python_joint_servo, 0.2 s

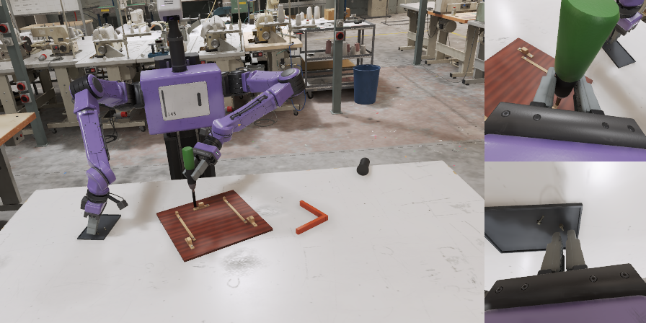R joints 119 20 11 78 -34 -64 142, 568 -382 789, -5 -34 -94, 98 -17 1, 10. L joints 102 40 63 120 15 31 70, 519 -27 910, 57 -67 -49, -76 -65 -1, 31. Torso joints 678. Base. Camera 1825 -63 1562, -89 15 -43, 20 98 -7
right.servo_j([2.084, 0.346, 0.200, 1.358, -0.601, -1.109, 2.478])
right.gripper.move(0.010)
left.servo_j([1.788, 0.696, 1.105, 2.093, 0.259, 0.545, 1.228])
left.gripper.move(0.031)
torso.move(0.678)
base.move(0.000, 0.000, 0.000)

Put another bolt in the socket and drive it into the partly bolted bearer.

right.servo_j([2.085, 0.345, 0.199, 1.360, -0.602, -1.108, 2.479])
left.servo_j([1.795, 0.691, 1.102, 2.087, 0.273, 0.540, 1.225])
left.gripper.move(0.000)
